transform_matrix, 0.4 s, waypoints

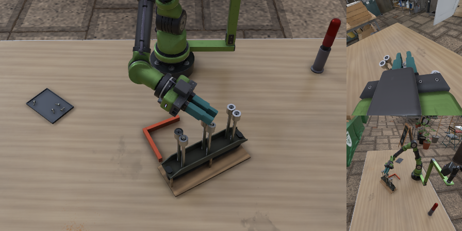R 445 108 243, 46 83 -31, 87 -49 -2, 14. Camera 1025 34 956, -63 -2 -78, -1 100 -2
matrix: 0.170 0.872 0.459 0.445 0.260 -0.489 0.833 0.108 0.951 -0.023 -0.310 0.243; gripper: 0.014

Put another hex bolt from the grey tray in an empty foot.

matrix: 0.404 0.837 0.370 0.447 0.603 -0.548 0.580 0.111 0.688 -0.011 -0.725 0.244; gripper: 0.042
